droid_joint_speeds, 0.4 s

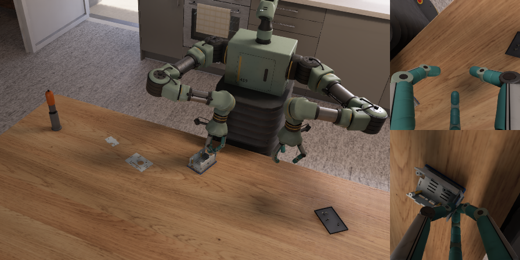R joints 88 22 -105 132 -146 109 96, 373 -83 44, 22 -9 -97, -92 31 -23, 0, tips 0 -7 146, 4 6 146, -7 6 144. L joints 87 52 -80 126 -128 119 117, 396 233 139, 0 0 -100, 11 99 0, 62, tips 0 39 141, 34 -19 141, -34 -19 141. Torso joints 285. Base. Camera 1614 310 1158, -74 -28 -61, -39 92 4

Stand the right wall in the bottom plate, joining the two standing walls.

[0.00, 0.01, 0.01, -0.03, 0.03, -0.01, -0.03, 0.99, 0.000, 0.000, 0.000, 0.000, 0.000, 0.000, 0.000, 0.000, 0.000, 0.00, 0.00, 0.00, 0.00, 0.00, 0.00, 0.00, 0.56, 0.000, 0.000, 0.000, 0.000, 0.000, 0.000, 0.000, 0.000, 0.000, 0.000, 0.000, 0.000, 0.000]
